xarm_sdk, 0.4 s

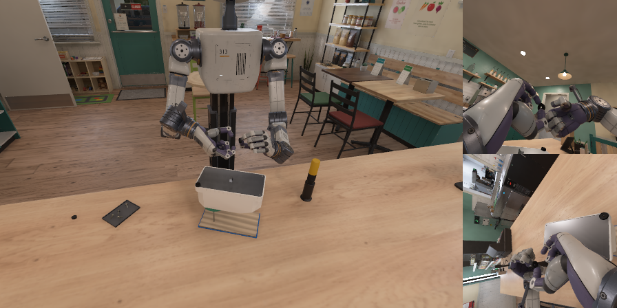R 556 -99 306, 1 100 -4, 82 -3 -58, 19, tips 17 23 106, 17 71 108, 6 44 74, -10 40 66, -22 39 59. L 557 -86 306, 0 -100 3, -57 -2 -82, 4, tips 18 -32 107, 19 -59 108, 7 -44 66, -10 -41 59, -21 -41 53. Base. Camera 1192 -284 687, -81 22 -55, 25 97 2
right.set_servo_cartesian([556.3, -98.8, 306.5, -94.0, -54.7, 2.9])
right.set_gripper_position(169)
right.move_thumb(17.0, 23.1, 106.4)
right.move_index(16.8, 70.9, 107.6)
right.move_middle(6.3, 43.6, 73.7)
right.move_ring(-10.3, 40.3, 65.7)
right.move_little(-21.5, 39.0, 59.4)
left.set_servo_cartesian([557.5, -85.9, 305.9, -88.0, -34.8, 178.7])
left.set_gripper_position(37)
left.move_thumb(17.8, -32.3, 106.9)
left.move_index(18.6, -59.1, 107.6)
left.move_middle(6.7, -43.7, 66.3)
left.move_ring(-9.7, -41.2, 59.4)
left.move_little(-20.9, -40.8, 53.5)
base.move(0.0, 0.0, 0.0)

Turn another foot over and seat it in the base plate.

right.set_servo_cartesian([556.3, -98.8, 306.6, -94.3, -54.7, 3.2])
right.set_gripper_position(168)
right.move_thumb(16.9, 23.0, 106.1)
right.move_index(16.4, 70.9, 107.5)
right.move_middle(6.3, 43.6, 73.3)
right.move_ring(-10.3, 40.2, 65.9)
right.move_little(-21.5, 39.2, 59.4)
left.set_servo_cartesian([560.5, -86.4, 307.2, -87.9, -34.8, 179.1])
left.set_gripper_position(6)
left.move_thumb(17.6, -34.1, 106.0)
left.move_index(19.2, -55.9, 105.9)
left.move_middle(6.6, -43.7, 66.2)
left.move_ring(-9.9, -41.1, 59.3)
left.move_little(-20.6, -40.8, 53.4)
